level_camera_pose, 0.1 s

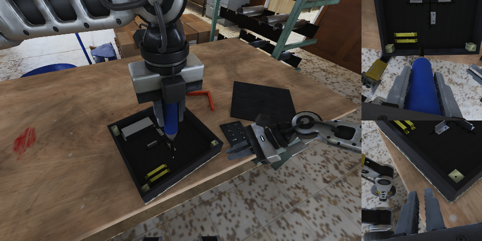R 161 433 243, -75 66 -2, -9 -8 99, 10. L -23 236 220, 0 100 0, 94 0 35, 32. Base. Head -1 48. Camera 1267, 0 75 67, 100 0 0
R540608311425566498491492599010 L494559305500600500594500535032 B500500500 E500500

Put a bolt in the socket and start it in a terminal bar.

R546609317446584499485492599010 L488562307500600500594500535000
